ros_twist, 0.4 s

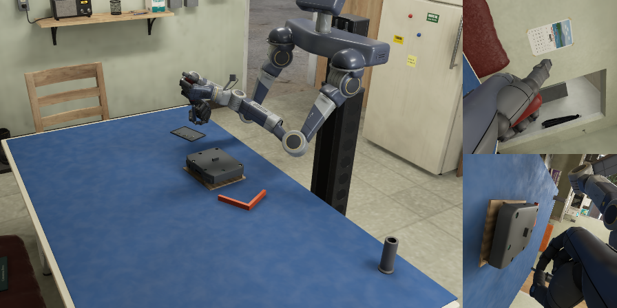R 521 -185 912, 74 48 -48, -57 82 -7, 0, tips 18 39 106, 19 52 108, 7 45 62, -10 43 56, -22 42 51. L 570 -190 1130, 33 -85 42, -94 -33 7, 0, tips 69 -94 79, 21 -47 90, 5 -36 80, -11 -30 66, -27 -39 73. Base. Camera 1361 1496 1728, -46 -76 -45, -86 51 2

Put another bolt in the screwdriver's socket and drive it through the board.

right_twist: {linear: {x: 0.000, y: 0.000, z: 0.000}, angular: {x: 0.00, y: 0.00, z: 0.00}}
right_gripper: {position: 0.000}
right_thumb: {thumb_x: -0.008, thumb_y: -0.053, thumb_z: 0.033}
right_index: {index_x: -0.012, index_y: 0.052, index_z: 0.050}
right_middle: {middle_x: 0.000, middle_y: 0.000, middle_z: 0.000}
right_ring: {ring_x: 0.000, ring_y: 0.000, ring_z: 0.000}
right_little: {little_x: 0.000, little_y: 0.000, little_z: 0.000}
left_twist: {linear: {x: 0.000, y: 0.000, z: 0.000}, angular: {x: 0.00, y: 0.00, z: 0.00}}
left_gripper: {position: 0.000}
left_thumb: {thumb_x: 0.000, thumb_y: 0.000, thumb_z: 0.000}
left_index: {index_x: 0.000, index_y: 0.000, index_z: 0.000}
left_middle: {middle_x: 0.000, middle_y: 0.000, middle_z: 0.000}
left_ring: {ring_x: 0.000, ring_y: 0.000, ring_z: 0.000}
left_little: {little_x: 0.000, little_y: 0.000, little_z: 0.000}
cmd_vel: {linear: {x: 0.000, y: 0.000}, angular: {z: 0.000}}
